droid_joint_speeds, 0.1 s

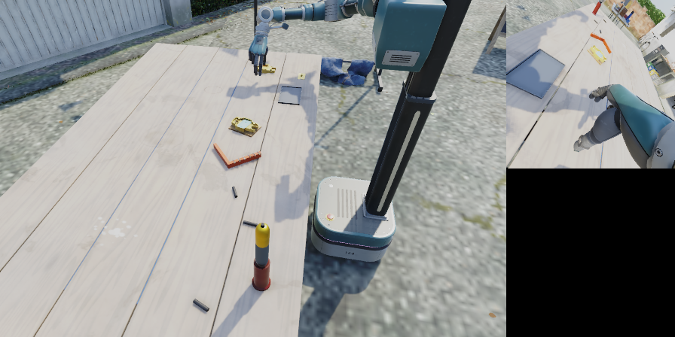R joints 52 53 -56 80 103 -74 -70, 544 -232 840, 0 0 -100, 10 100 0, 92, tips 15 -7 125, 24 100 125, 6 101 125, -10 40 66, -22 39 60. Torso joints 675. Base. Camera 305 1181 1538, 14 -71 -69, -98 -19 -1

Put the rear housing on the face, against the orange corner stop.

[-0.02, 0.11, 0.14, -0.52, 0.14, -0.29, -0.57, 0.04, 0.000, 0.000, 0.000, 0.000, 0.000, 0.000, 0.000, 0.000, 0.000, 0.000, 0.000, 0.000, 0.000, 0.000, 0.000, 0.000, 0.000, 0.000, 0.00]
